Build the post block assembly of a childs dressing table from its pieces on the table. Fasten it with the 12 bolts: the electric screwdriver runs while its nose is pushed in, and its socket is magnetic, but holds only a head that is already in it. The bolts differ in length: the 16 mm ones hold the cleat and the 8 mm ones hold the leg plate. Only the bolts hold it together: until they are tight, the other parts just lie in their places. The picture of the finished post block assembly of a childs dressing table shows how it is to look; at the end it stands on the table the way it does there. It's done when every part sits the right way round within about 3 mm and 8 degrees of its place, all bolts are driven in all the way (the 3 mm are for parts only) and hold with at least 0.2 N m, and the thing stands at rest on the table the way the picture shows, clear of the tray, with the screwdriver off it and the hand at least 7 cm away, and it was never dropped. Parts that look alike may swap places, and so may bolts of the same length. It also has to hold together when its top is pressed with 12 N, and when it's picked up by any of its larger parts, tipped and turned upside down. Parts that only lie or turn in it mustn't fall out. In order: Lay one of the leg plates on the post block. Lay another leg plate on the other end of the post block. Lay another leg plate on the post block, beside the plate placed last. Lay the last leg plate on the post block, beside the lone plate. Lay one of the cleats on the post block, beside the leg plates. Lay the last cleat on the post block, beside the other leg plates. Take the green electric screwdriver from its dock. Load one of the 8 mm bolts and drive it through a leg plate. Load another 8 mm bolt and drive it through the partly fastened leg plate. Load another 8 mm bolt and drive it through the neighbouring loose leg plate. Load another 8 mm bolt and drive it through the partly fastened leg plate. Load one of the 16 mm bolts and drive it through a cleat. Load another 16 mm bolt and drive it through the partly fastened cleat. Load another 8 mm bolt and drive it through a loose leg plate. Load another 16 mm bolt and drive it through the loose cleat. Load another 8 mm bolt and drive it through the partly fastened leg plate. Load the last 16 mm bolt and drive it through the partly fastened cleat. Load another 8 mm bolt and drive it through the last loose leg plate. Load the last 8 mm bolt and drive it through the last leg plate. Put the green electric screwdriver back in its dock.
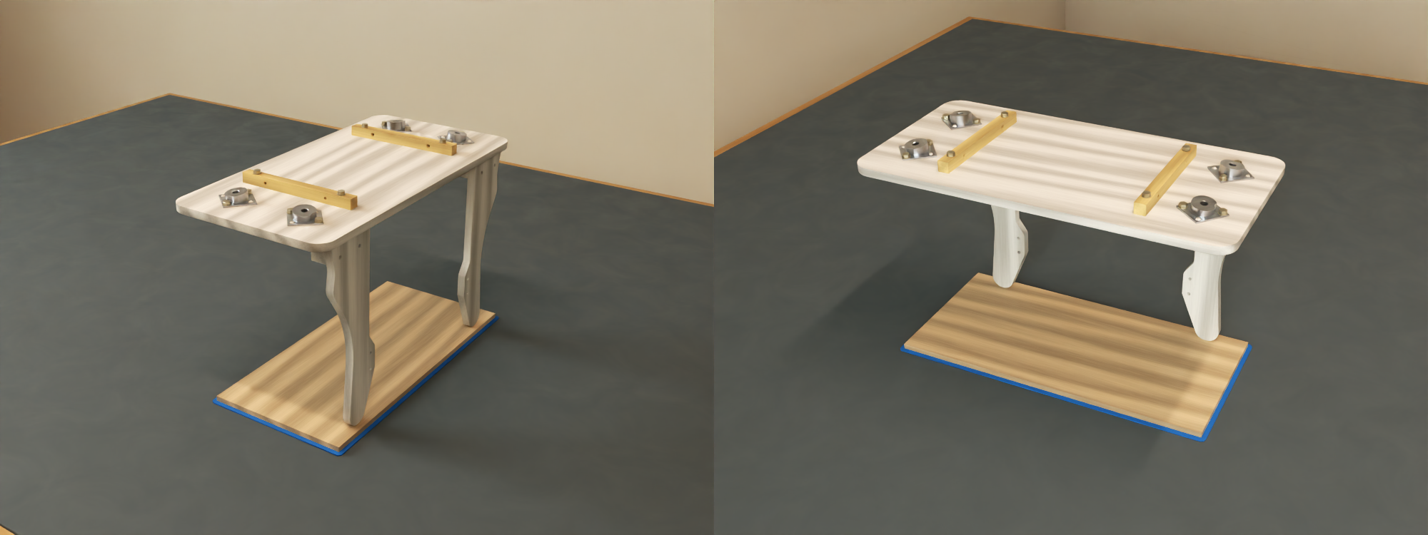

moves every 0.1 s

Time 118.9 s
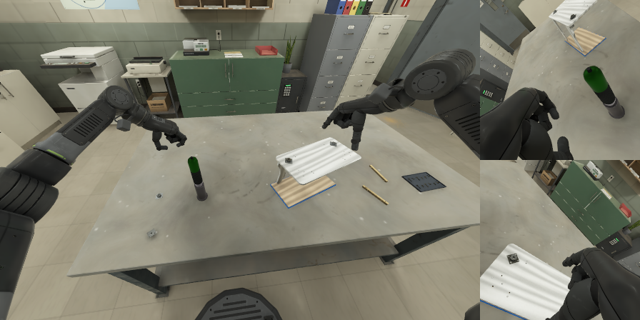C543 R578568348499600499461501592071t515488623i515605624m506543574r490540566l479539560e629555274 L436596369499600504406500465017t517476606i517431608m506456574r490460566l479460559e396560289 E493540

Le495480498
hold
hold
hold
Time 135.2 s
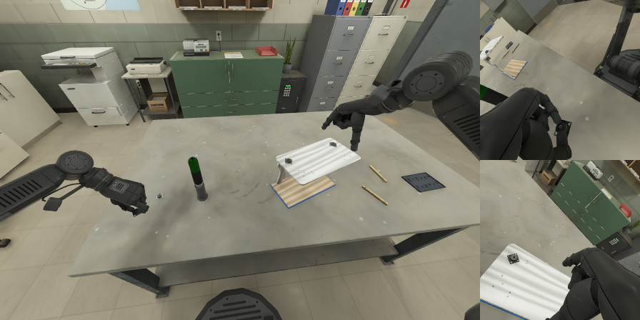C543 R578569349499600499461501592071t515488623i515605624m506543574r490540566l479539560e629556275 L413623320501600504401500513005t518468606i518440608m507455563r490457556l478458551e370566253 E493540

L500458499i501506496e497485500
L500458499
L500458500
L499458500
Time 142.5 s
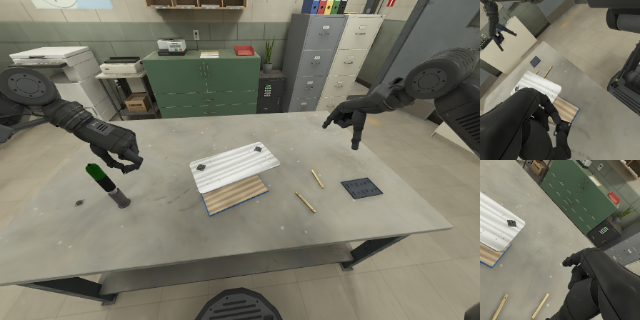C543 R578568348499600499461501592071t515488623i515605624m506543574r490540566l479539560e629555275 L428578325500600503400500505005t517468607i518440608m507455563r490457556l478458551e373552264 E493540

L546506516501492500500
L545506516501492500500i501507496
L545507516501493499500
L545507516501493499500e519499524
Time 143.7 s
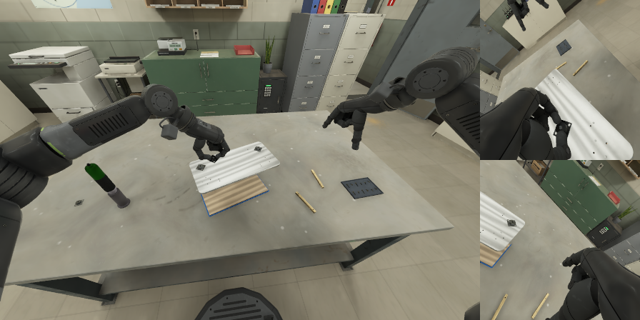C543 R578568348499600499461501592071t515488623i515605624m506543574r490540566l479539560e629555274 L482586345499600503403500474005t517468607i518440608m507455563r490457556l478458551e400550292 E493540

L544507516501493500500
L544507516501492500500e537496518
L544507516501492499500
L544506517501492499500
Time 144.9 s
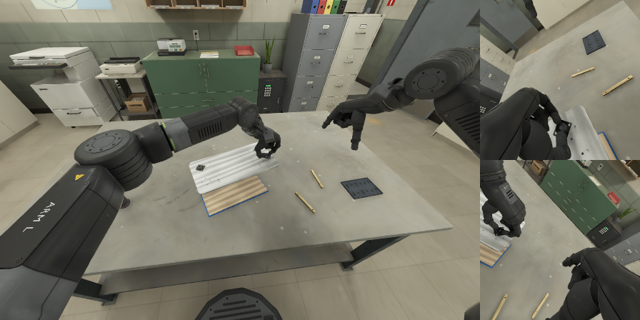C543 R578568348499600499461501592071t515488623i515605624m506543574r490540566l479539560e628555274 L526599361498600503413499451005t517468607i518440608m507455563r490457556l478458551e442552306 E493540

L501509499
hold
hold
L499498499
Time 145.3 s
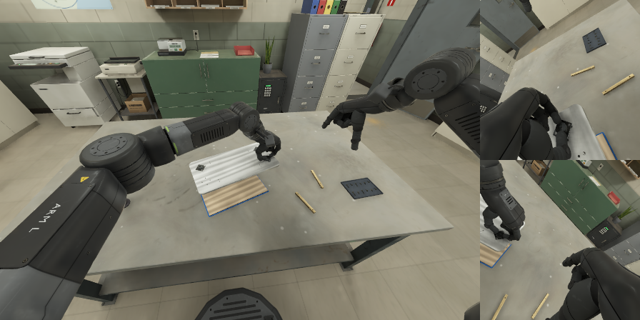C543 R578568348499600499461501592071t515488623i515605624m506543574r490540566l479539560e628555274 L526602361498600503413500451005t517468607i518440608m507455563r490457556l478458551e442554306 E493540

hold
hold
hold
hold
L499499499
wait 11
L498500498500499499500
L498501497
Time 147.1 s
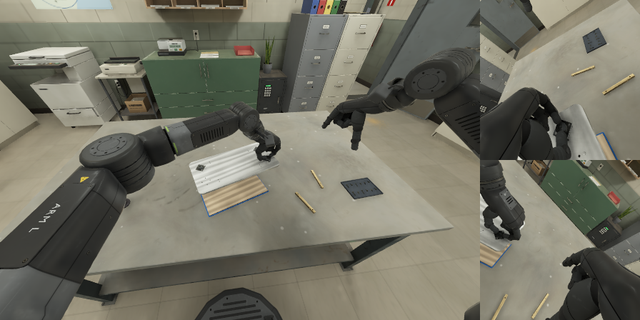C543 R578568348499600499461501592071t515488623i515605624m506543574r490540566l479539560e628555274 L526602361498600503413500450005t517468607i518440608m507455563r490457556l478458551e442554306 E493540

hold
L498500499
L499501499
hold
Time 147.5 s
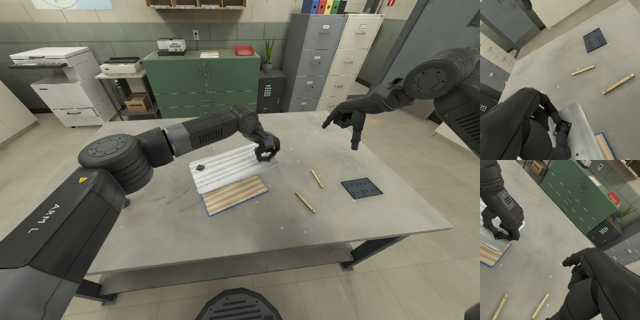C543 R578568348499600499461501592071t515488623i515605624m506543574r490540566l479539560e628555274 L526603361499600503414500450005t517468607i518440608m507455563r490457556l478458551e441554306 E493540

L499500499
L499499499
hold
hold
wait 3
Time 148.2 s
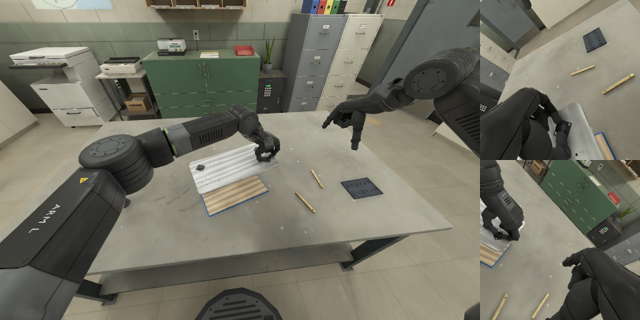C543 R578568348499600499461501592071t515488623i515605624m506543574r490540566l479539560e628555274 L526603361499600503414500450005t517468607i518440608m507455563r490457556l478458551e441555306 E493540

hold
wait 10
Lt500498499i501505497
Lt500499500i500502499
Lt500501500i500499500
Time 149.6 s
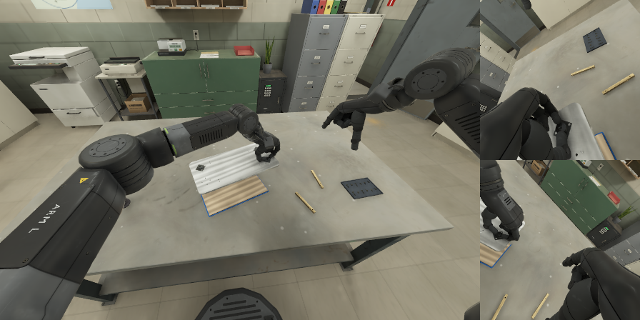C543 R578568348499600499461501592071t515488623i515605624m506543574r490540566l479539560e628555274 L526603361499600503414500450005t517468607i518440608m507455563r490457556l478458551e441555306 E493540

Lt500502500i500498500
Lt500502500i500498500
hold
L499498499i499498500m500501503r500501502l500501501
L499497499t500499500m500501507r500500504l501503503
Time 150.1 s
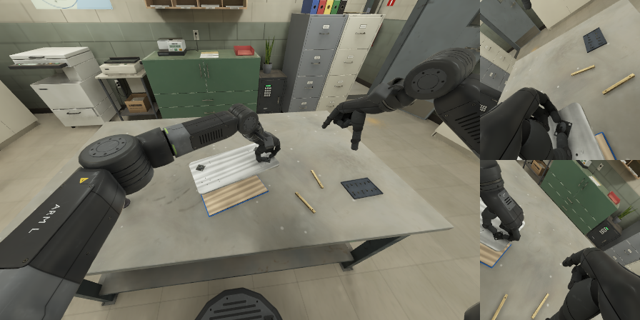C543 R578568348499600499461501592071t515488623i515605624m506543574r490540566l479539560e628555274 L526603361499600503414500450009t517470607i518437608m507456565r490458557l478459551e441555306 E493540

L499496499i500499500m500502507r500501503l501502505
L499494499m500500506r500502506
L499493499t500503500i499497500m500500504r500502505l500500502
L499492498t500506499i499494499m500499503r500501505l500500502
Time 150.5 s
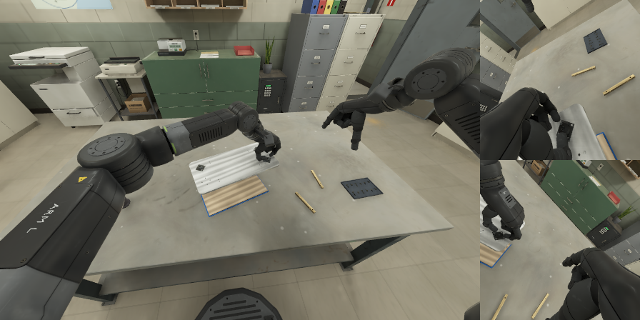C543 R578568348499600499461501592071t515488623i515605624m506543574r490540566l479539560e628555274 L526601361498600503414500450010t517471607i517435608m507457572r490460564l479461556e441554306 E493540

L499490498r500500502
L499485498i500497500m500500501r500500502l500500502
L500482499
L500486499l500500502
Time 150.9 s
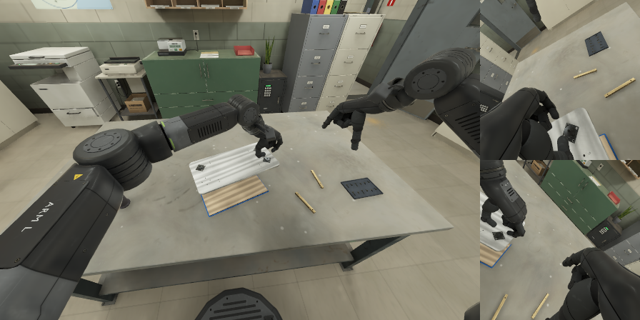C543 R578568348499600499461501592071t515488623i515605624m506543574r490540566l479539560e628555274 L526596361499600503414500450016t517475606i517431608m507456574r490460566l478461558e441551306 E493540

hold
hold
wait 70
L499496498
L499490499
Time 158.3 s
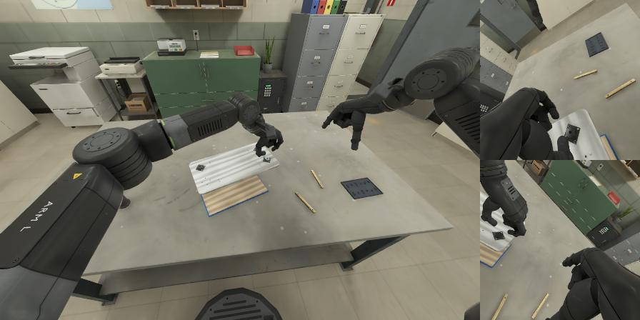C543 R578568348499600499461501592071t515488623i515605624m506543574r490540566l479539560e628555274 L526595361498600503414500450017t517475606i517431608m507456574r490460566l478461559e442551306 E493540

L498481499
L499472499
L499470499
L500475499
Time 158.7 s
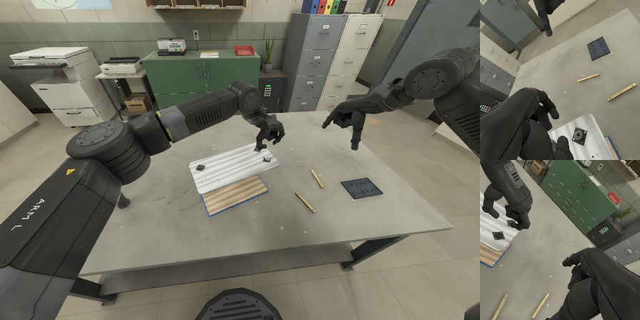C543 R578568348499600499461501592071t515488623i515605624m506543574r490540566l479539560e628555274 L526588361499600503414501450017t517475606i517431608m507456574r490460566l478461559e442546306 E493540

L500484499
L499492498
hold
hold
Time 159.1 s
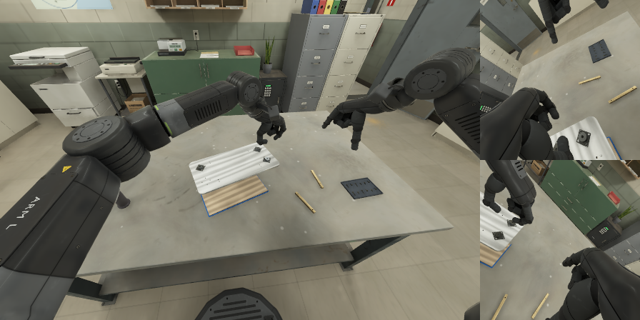C543 R578568348499600499461501592071t515488623i515605624m506543574r490540566l479539560e628555274 L526583361498600503414500450017t517475606i517431608m507456574r490460566l478461559e443545305 E493540

hold
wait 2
B500502500
B500507500
B500515500
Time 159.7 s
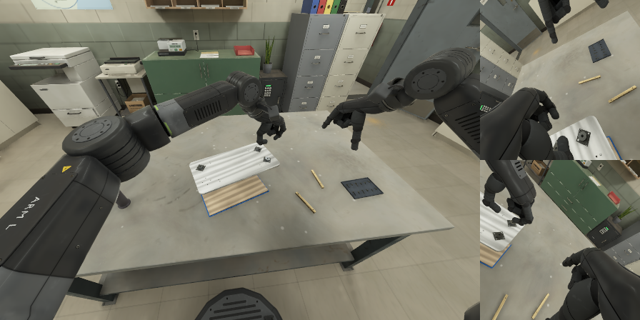C543 R578568348499600499461501592071t515488623i515605624m506543574r490540566l479539560e627555274 L526583361498600503414500450017t517475606i517431608m507456574r490460566l478461559e442545305 E493540

L497498499 B500523500
B500531500
B500538500
B500545500
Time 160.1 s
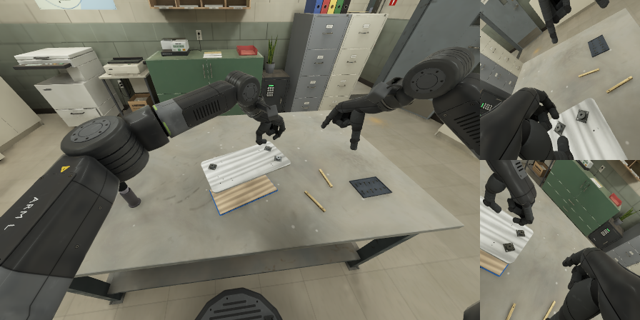C543 R577568348499600499461501592071t515488623i515605624m506543574r490540566l479539560e627555275 L525583361498600503414500450017t517475606i517431608m507456574r490460566l478461559e441545305 E493540

B500551500
B501556500
B501561500
B500565500
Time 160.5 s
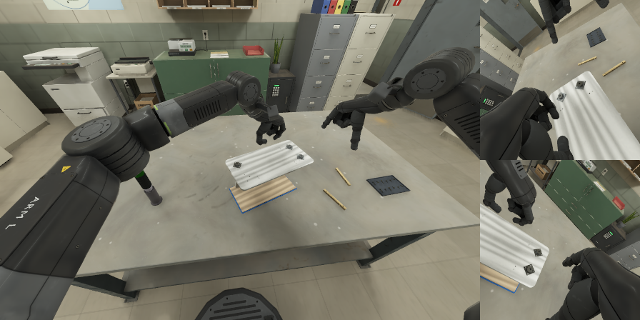C543 R577568348499600499461501592071t515488623i515605624m506543574r490540566l479539560e627555275 L526583361498600503414500450017t517475606i517431608m507456574r490460566l478461559e442545305 E493540

B500568500
B500569500
B500572500
B500572500
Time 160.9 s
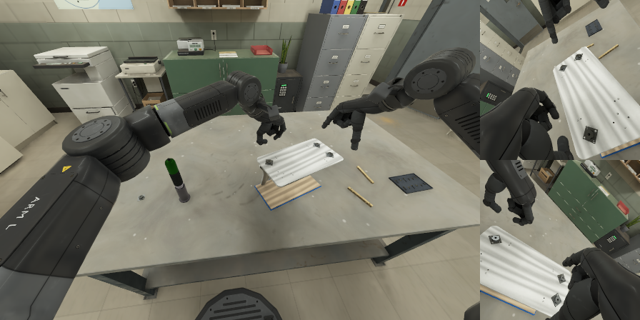C543 R578568348499600499461501592071t515488623i515605624m506543574r490540566l479539560e628555274 L526583361499600503414500450017t517475606i517431608m507456574r490460566l478461559e443545305 E493540

B501572500
B501571500
B500568500
B500565500
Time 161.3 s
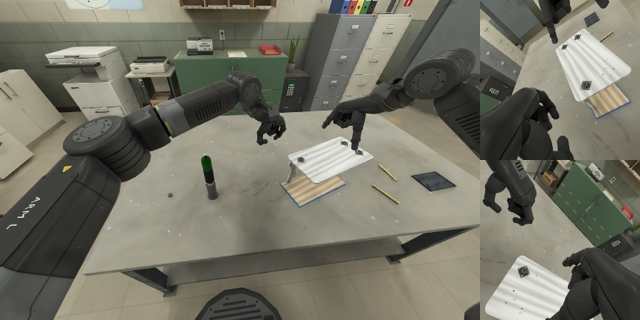C543 R578568348499600499461501592071t515488623i515605624m506543574r490540566l479539560e629555274 L526583361499600503414500450017t517475606i517431608m507456574r490460566l478461559e443545305 E493540

B500561500
B501555499
B501550500
B500544500
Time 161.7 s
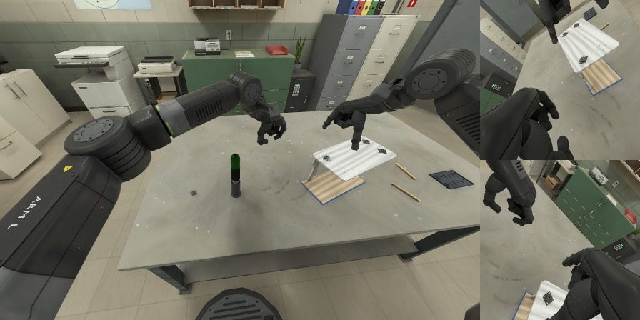C543 R578568348499600499461501592071t515488623i515605624m506543574r490540566l479539560e629555274 L527583361499600503414501450017t517475606i517431608m507456574r490460566l478461559e444545306 E493540

B500538500
B500531500
B500523500
B500515500
